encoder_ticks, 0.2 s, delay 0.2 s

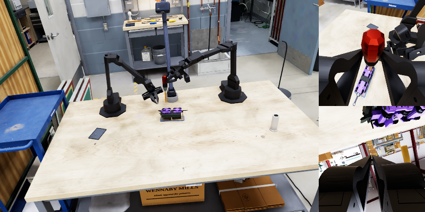R joints 89 6 131 -90 66 -31, 254 -125 141, 92 26 -29, -19 95 24, 2. L joints 67 5 90 18 29 158, 245 -51 287, 18 -82 -54, -98 -21 -2, 30. Camera 1719 -132 1003, -85 1 -52, 7 99 -9
3059,2114,3544,1021,2804,1699,2,2814,2103,3071,2249,2382,3844,30

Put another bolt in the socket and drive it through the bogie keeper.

3173,2133,3559,910,2797,1637,0,2855,2049,3068,2238,2446,3859,20
